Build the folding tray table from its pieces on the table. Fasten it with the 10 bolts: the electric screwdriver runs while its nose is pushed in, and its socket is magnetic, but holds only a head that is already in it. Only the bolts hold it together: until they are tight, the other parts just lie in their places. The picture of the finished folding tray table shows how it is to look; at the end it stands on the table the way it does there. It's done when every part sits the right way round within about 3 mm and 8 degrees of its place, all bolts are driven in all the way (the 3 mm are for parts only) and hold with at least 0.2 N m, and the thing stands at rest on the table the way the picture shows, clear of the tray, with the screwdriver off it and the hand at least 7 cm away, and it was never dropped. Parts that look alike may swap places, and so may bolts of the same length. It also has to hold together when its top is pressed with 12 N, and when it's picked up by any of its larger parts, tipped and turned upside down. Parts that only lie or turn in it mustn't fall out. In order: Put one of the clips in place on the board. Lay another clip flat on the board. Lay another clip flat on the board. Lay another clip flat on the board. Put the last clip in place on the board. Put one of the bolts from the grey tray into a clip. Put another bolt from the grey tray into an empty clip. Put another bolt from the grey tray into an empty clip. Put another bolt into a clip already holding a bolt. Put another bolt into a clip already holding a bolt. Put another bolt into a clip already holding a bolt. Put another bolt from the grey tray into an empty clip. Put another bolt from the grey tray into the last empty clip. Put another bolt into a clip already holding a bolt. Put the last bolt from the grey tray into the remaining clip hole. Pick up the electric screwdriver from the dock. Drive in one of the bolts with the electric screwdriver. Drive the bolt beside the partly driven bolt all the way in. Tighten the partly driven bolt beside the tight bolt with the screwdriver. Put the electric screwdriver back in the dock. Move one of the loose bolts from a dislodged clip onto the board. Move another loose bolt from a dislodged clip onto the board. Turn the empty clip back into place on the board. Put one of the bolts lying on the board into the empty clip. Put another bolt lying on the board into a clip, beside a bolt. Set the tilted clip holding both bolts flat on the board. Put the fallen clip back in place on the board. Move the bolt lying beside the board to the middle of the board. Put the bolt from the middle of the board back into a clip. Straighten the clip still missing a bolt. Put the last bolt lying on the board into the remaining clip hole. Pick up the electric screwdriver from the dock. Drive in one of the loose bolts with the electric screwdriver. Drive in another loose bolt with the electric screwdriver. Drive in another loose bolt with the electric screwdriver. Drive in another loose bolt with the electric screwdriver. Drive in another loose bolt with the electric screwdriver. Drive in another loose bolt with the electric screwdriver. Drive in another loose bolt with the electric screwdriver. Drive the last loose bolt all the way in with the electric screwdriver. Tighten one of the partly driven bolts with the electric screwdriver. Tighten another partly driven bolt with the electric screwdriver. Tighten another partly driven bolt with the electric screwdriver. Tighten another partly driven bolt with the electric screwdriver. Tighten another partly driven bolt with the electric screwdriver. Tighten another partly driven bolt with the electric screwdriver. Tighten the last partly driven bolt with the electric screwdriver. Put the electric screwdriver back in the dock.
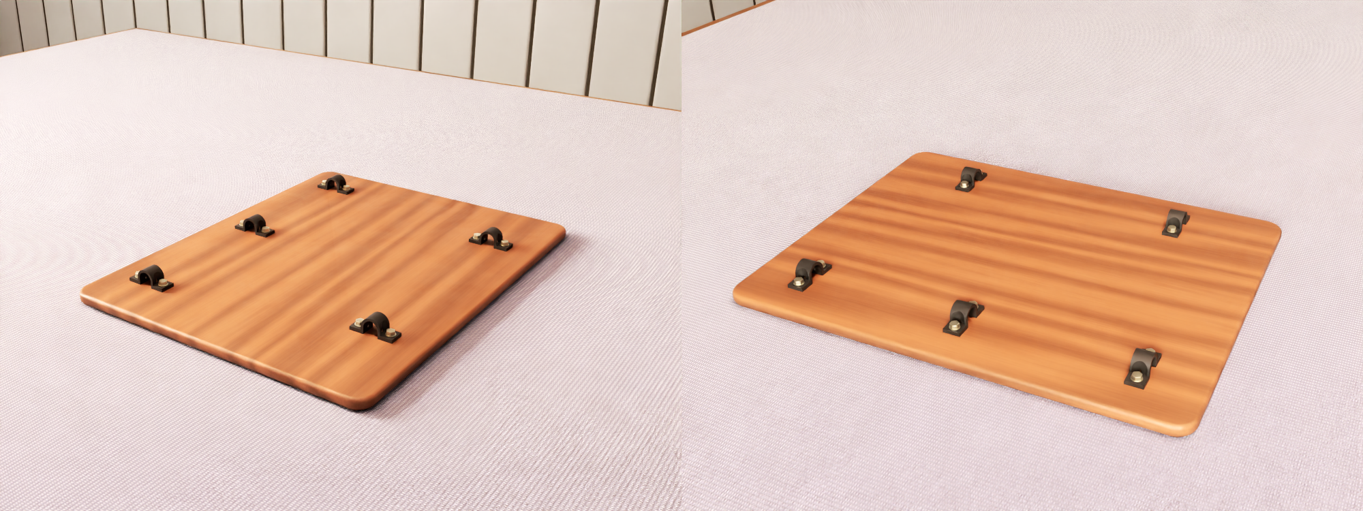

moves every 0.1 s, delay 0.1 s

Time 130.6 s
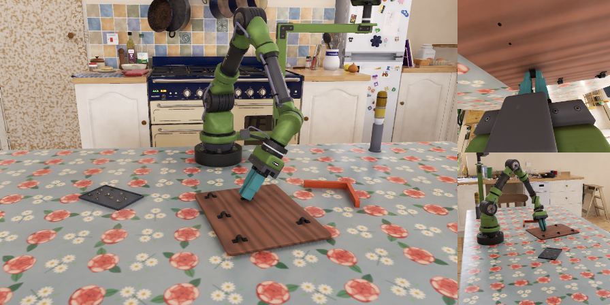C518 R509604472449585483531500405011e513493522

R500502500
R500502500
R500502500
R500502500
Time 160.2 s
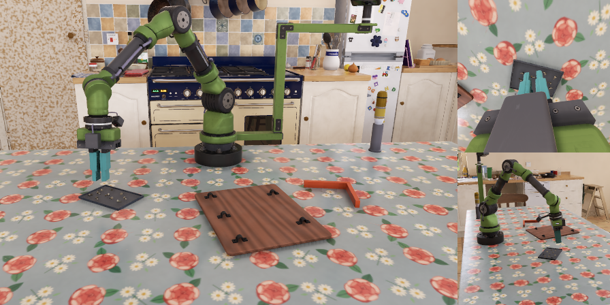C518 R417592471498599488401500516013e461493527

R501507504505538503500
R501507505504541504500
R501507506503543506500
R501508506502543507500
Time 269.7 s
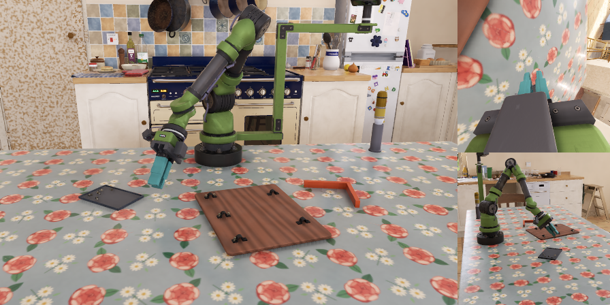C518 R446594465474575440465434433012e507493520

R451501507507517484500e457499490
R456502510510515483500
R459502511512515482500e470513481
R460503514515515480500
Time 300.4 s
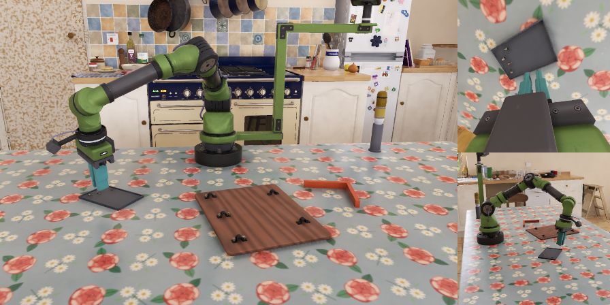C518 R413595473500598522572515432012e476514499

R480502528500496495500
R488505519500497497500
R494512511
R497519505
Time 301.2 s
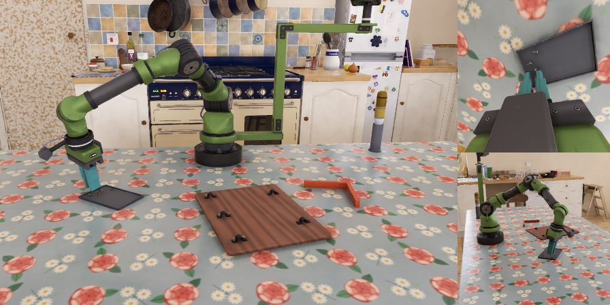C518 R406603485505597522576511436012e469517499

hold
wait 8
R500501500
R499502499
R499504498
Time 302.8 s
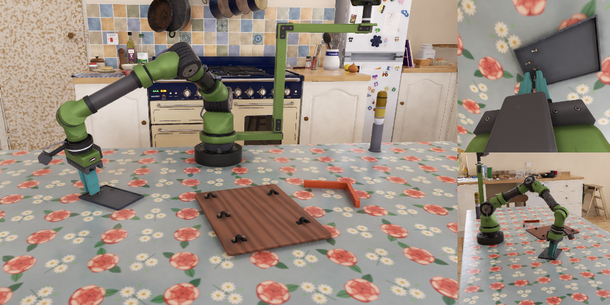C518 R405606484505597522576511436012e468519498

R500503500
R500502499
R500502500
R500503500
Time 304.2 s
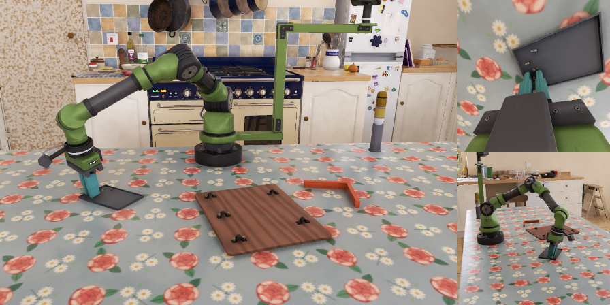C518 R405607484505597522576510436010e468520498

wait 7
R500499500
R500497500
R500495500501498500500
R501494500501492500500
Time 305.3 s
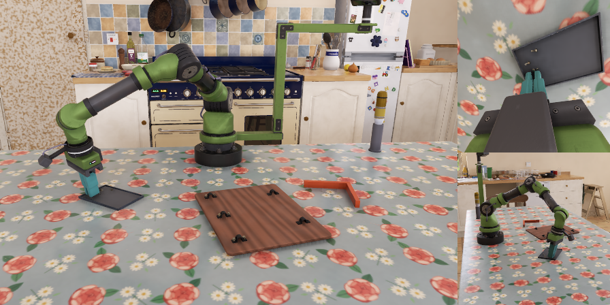C518 R405606484505597522576511436006e469519498

R503494499500485500500
R504497499500478500500
R504499499500474500500
R504500498500473500500
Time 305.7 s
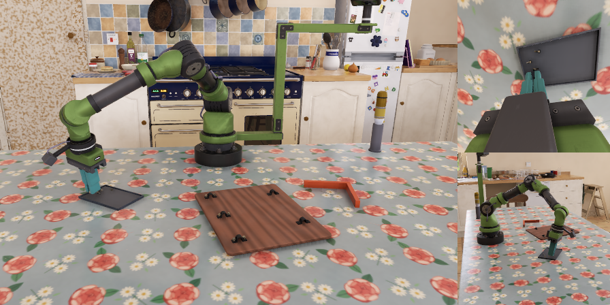C518 R406605484499597523590511457006e473516498

R505500498500473500500
R505501498500472500500
R504501498500474500500
R504503498501477500500
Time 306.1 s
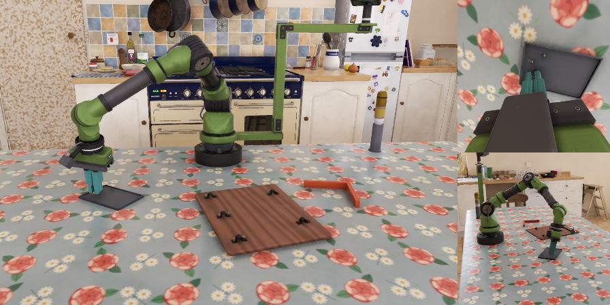C518 R408605483490597521599511496006e478513499

R503504498500483500500
R501504499500491500500
R500503500500497500500
R500503501
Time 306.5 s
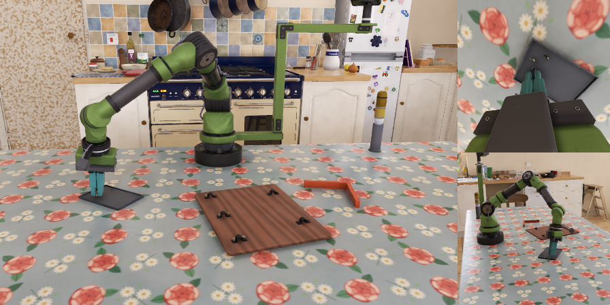C518 R409606482486597519598511516006e479512500

R500503501
hold
R500501500
R500501500
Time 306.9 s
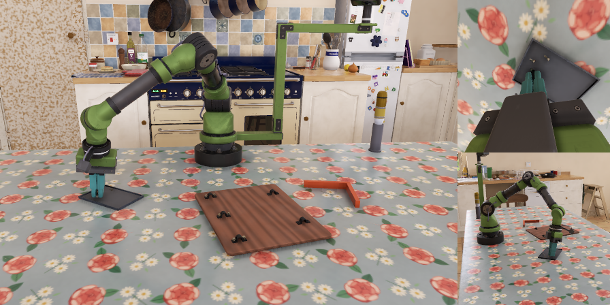C518 R409607483486597519598511517006e479513499

R500501500500500500514
R500501500500500500506
hold
hold
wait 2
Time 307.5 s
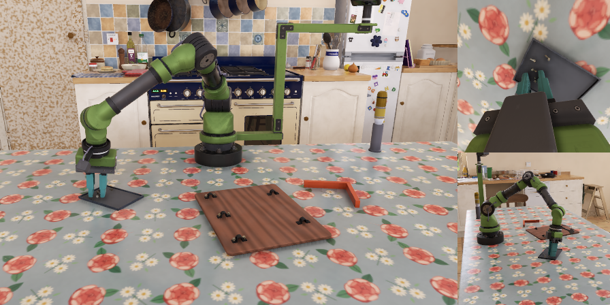C518 R409607483486597519598511517020e479513499

R499501500500500500500
hold
hold
hold
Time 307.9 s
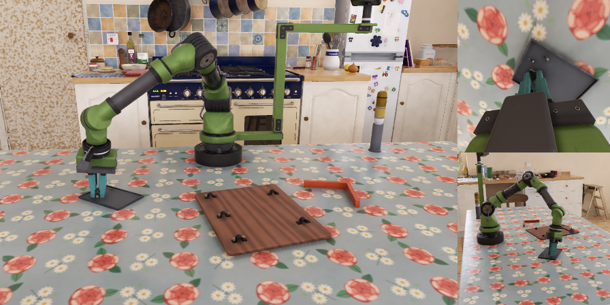C518 R410607483487597519598510517012e479513500

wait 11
R499500500501500501500
R499498500506500501500
R499497500511501501500
R499497500514501501500
R500498500516501501500
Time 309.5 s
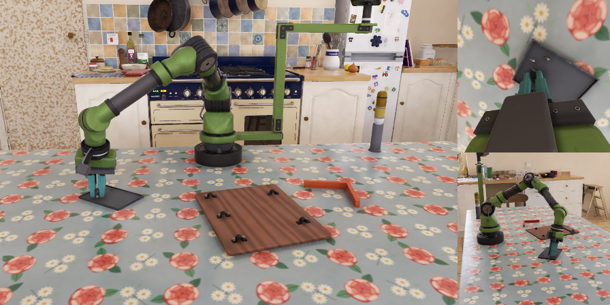C518 R409607483486595527598509517012e479516498

R500498500517501501500
R499498500518501501500
R499499500518501501500
R500499500517501501500
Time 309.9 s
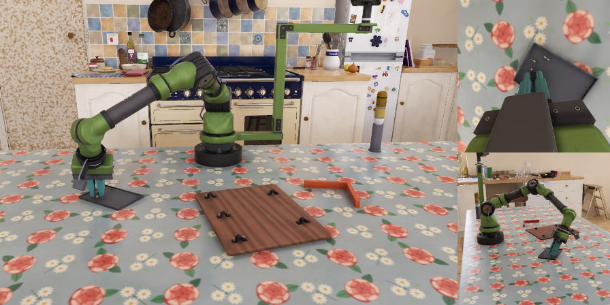C518 R409605483486584553598506518012e476529492

R501499499516501500500
R500499499516501500500
R500499499515500501500
R500500499512500501500
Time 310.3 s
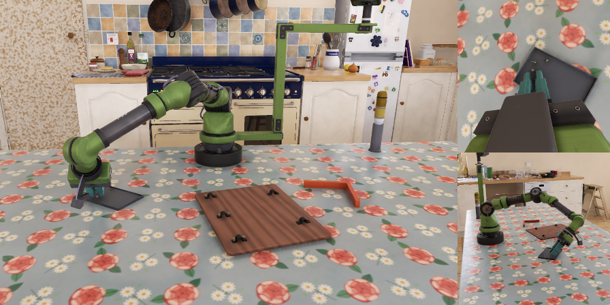C518 R409605482486569571598502517012e471540490

R500500499508500500500
R500500500505501500500
R500501500
R500502501501500500500
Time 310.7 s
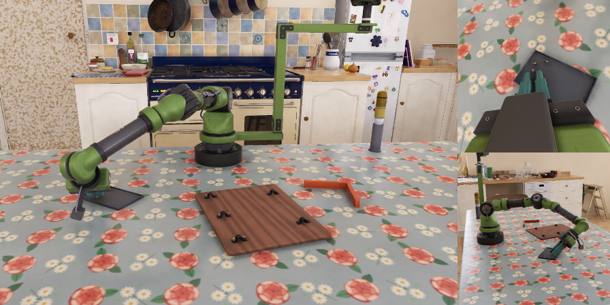C518 R409605482486560578599500517012e468545490

R500503500
R500503500
R500503500
R500504500
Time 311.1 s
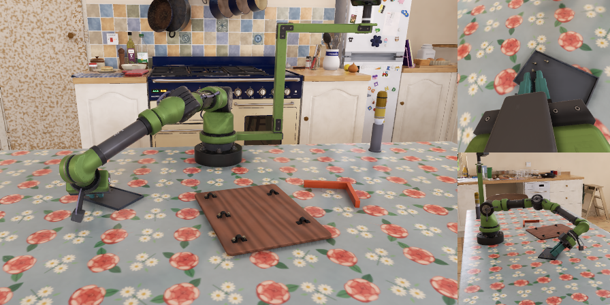C518 R409605482486560579598500517012e468546490

R501505500
R500500500500500500500
hold
hold
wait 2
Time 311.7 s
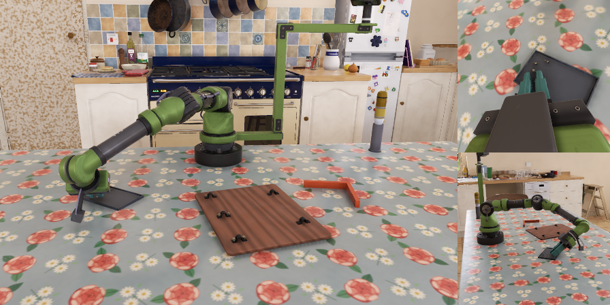C518 R409605482486560579598500517012e468546490

hold
R500500500500500500488
hold
hold
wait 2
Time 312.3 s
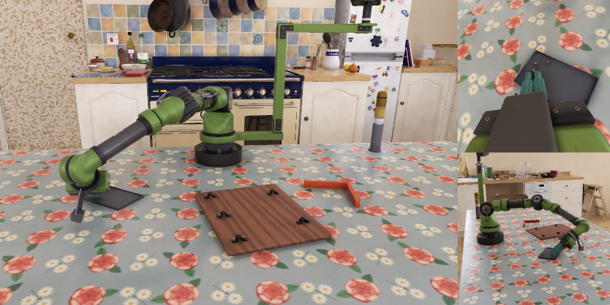C518 R409605482486560579598500517006e468546490

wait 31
R500499500
R501496500
R501491500
R500481499
R501473499
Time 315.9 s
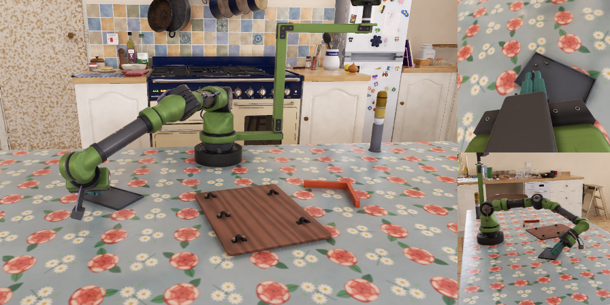C518 R409603482486560579598500517006e468545490

R505474498499498499500
R511480495497496497500
R520490489495493495500
R529497484493490493500
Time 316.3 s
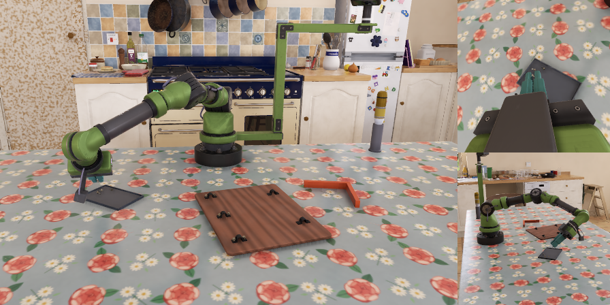C518 R412593480484563576598498521006e472537490

R539502481491486491500
R545503480490484490500
R550503481490482489500
R552503483490482488500
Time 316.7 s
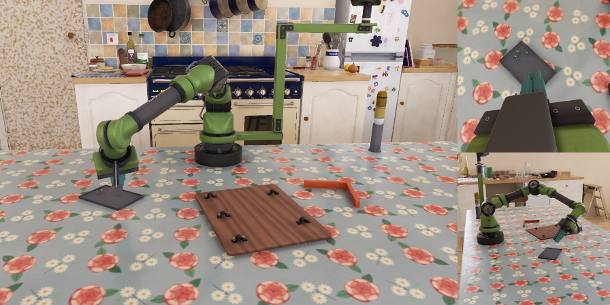C518 R432594471478576561588489546006e491523493

R553502486490482487500
R553500489490481487500
R554500492490481487500
R554502494491480487500e517470526
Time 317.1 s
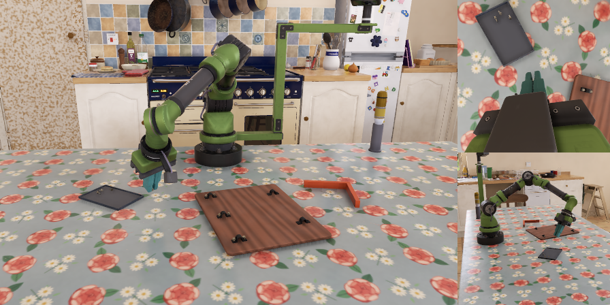C518 R455594466478588542569484570006e504510502

R555502497491480486500
R556501500492480485500
R555501503492479485500
R555501506492478485500
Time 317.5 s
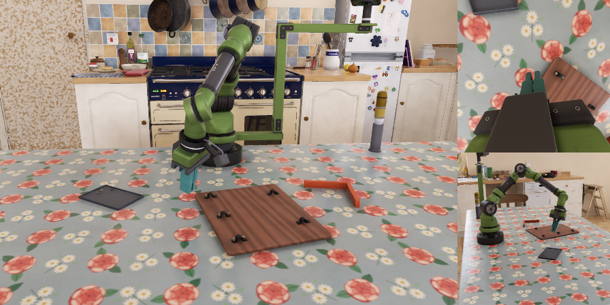C518 R478595465487596524541483590006e508499513

R556502510493478485500
R556502513493478484500
R553500517493478483500
R550498520494477483500
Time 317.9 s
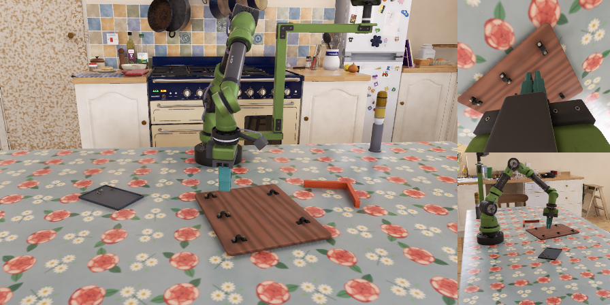C518 R502596470504599511505488599006e508491524

R545498522495478484500
R540498522495480486500
R530499519496485489500
R520503514498489492500
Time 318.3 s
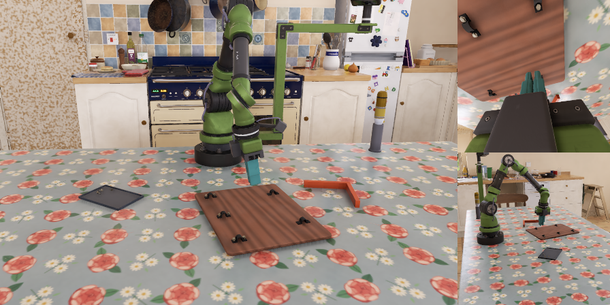C518 R519595479521598507475498597006e505486531

R511510508500494495500
R505515503
R501514501500499499500
R500510501
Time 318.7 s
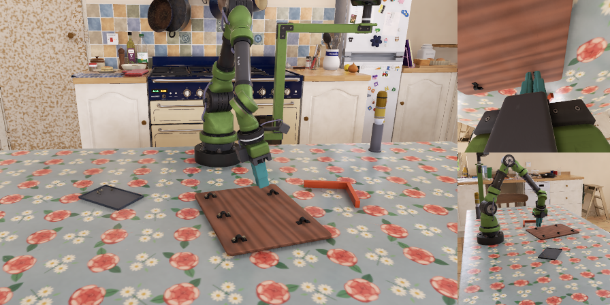C518 R522600481525596508470500595006e505487528

hold
hold
hold
hold
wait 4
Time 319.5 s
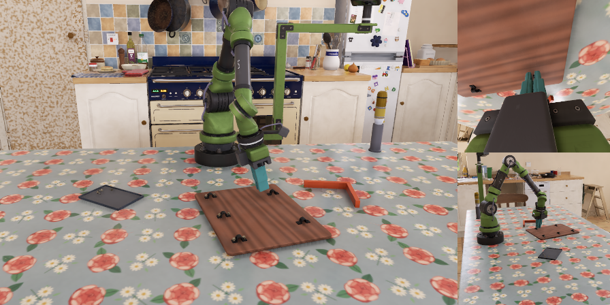C518 R522601481525596508469500595006e505488528

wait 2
R501501500
R503503501
R504504502
R504504503
R504504502
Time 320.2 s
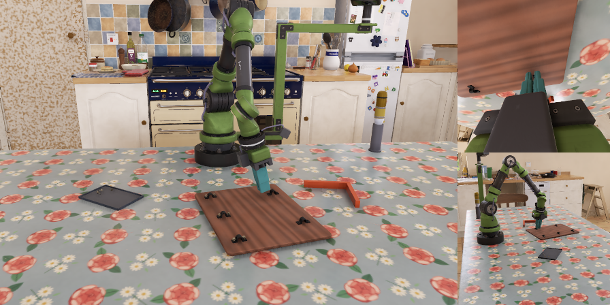C518 R523602481525596508469500595006e505488527

R503504502
R502504501
R502503501
R501502500
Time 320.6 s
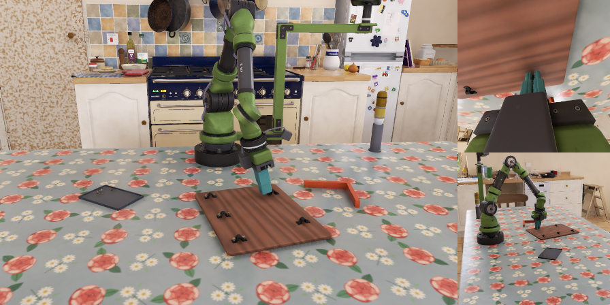C518 R524604482525596508470500595006e506488527

R500502500
R500502500
R500502500
R500502500
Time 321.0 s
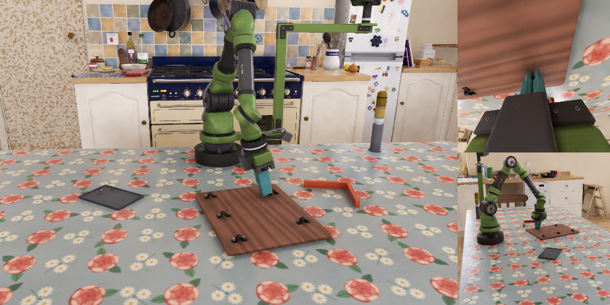C518 R524605482525596508469500595006e507489526

R500502500
R500502500
R500502500
R500502500
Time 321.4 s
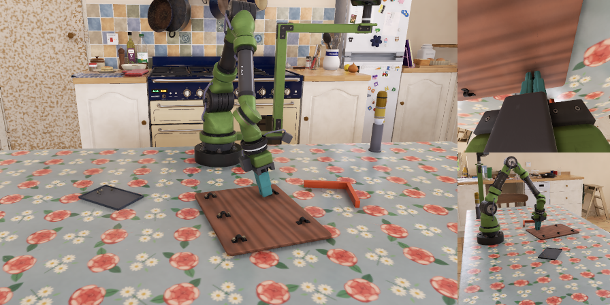C518 R524606482525596508469500595006e507489526

hold
R500500500
hold
hold
hold
hold
hold
R500500500500500500515
R500500500500500500506
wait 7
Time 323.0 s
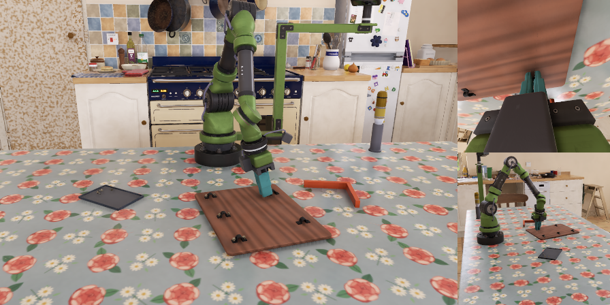C518 R524606482525596508469500595012e507489526

hold
hold
hold
hold
